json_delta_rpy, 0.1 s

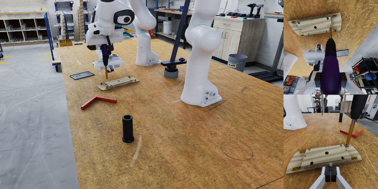R 402 -85 75, -4 96 -27, 100 4 0, 2. L 461 27 251, 4 -45 -89, 100 9 0, 34. Camera 693 1173 509, -33 -84 -44, -93 37 0

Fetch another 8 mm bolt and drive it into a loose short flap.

{"right": {"position": {"x": -0.2, "y": -1.3, "z": 0.0}, "rotation": {"roll": 0.3, "pitch": 0.2, "yaw": 0.0}, "grip": 0.00}, "left": {"position": {"x": -9.1, "y": -15.2, "z": 9.1}, "grip": 0.00}}
